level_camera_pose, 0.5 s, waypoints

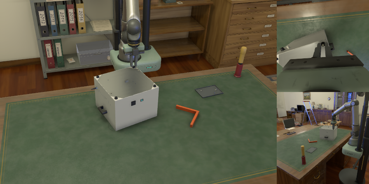R -9 851 1501, 1 100 0, 96 -1 28, 13. Base. Camera 1065, 1 57 82, 100 -2 0
R498713625501600500596499528013 B500500500

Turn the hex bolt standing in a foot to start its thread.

R498713625501600500596499528002
